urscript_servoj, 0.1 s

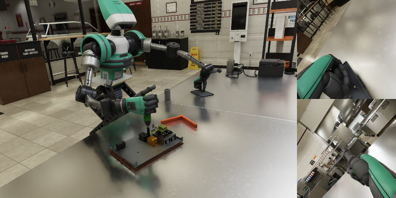R joints 23 36 18 73 119 -47 3, 617 -435 211, 50 87 6, 86 -50 11, 0, tips 66 95 80, 22 43 75, 5 41 74, -12 39 73, -29 45 75. L joints 88 25 -103 48 81 -105 159, 559 309 -1, 0 0 -100, 71 -71 0, 0, tips 18 -39 106, 19 -52 108, 7 -44 73, -10 -40 64, -21 -39 59. Torso joints 209. Base. Camera 1034 -1159 484, -51 80 -32, 85 52 -6
servoj([0.4101, 0.6336, 0.3124, 1.2689, 2.0848, -0.8270, 0.0561]) # right
rq_move(255) # right
set_thumb([0.066, 0.095, 0.080]) # right
set_index([0.022, 0.043, 0.075]) # right
set_middle([0.005, 0.041, 0.074]) # right
set_ring([-0.012, 0.039, 0.073]) # right
set_little([-0.029, 0.045, 0.075]) # right
servoj([1.5419, 0.4436, -1.7974, 0.8464, 1.4098, -1.8287, 2.7742]) # left
rq_move(255) # left
set_thumb([0.018, -0.039, 0.106]) # left
set_index([0.019, -0.052, 0.108]) # left
set_middle([0.007, -0.044, 0.073]) # left
set_ring([-0.010, -0.040, 0.064]) # left
set_little([-0.021, -0.039, 0.059]) # left
set_torso([0.209])
set_base([0.000, 0.000, 0.0000])

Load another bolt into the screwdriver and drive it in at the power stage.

servoj([0.4074, 0.6377, 0.3110, 1.2743, 2.0817, -0.8244, 0.0600]) # right
set_thumb([0.064, 0.095, 0.080]) # right
set_index([0.022, 0.044, 0.072]) # right
set_middle([0.005, 0.042, 0.070]) # right
set_ring([-0.012, 0.041, 0.071]) # right
set_little([-0.029, 0.045, 0.074]) # right
servoj([1.5481, 0.4521, -1.7944, 0.8608, 1.4102, -1.8352, 2.7781]) # left
rq_move(254) # left
set_thumb([0.018, -0.041, 0.105]) # left
set_index([0.020, -0.048, 0.106]) # left
set_middle([0.007, -0.044, 0.070]) # left
set_ring([-0.010, -0.040, 0.062]) # left
set_little([-0.020, -0.039, 0.056]) # left
set_base([0.000, 0.000, -0.0002])
